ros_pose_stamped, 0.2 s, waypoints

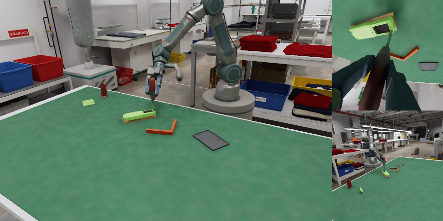R 485 -260 144, 68 23 -70, -33 94 -1, 32. Base. Camera 1449 382 588, -78 -47 -43, -50 86 -2
pose: {position: {x: 0.4849, y: -0.2604, z: 0.1438}, orientation: {x: -0.159, y: 0.908, z: 0.059, w: 0.384}}
gripper: {position: 0.0316}
base: {forward: 0.0000, left: 0.0000, turn_left: 0.000}

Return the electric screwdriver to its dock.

pose: {position: {x: 0.4906, y: -0.2663, z: 0.1458}, orientation: {x: -0.150, y: 0.916, z: 0.081, w: 0.362}}
gripper: {position: 0.0200}
base: {forward: 0.0000, left: 0.0005, turn_left: 0.001}
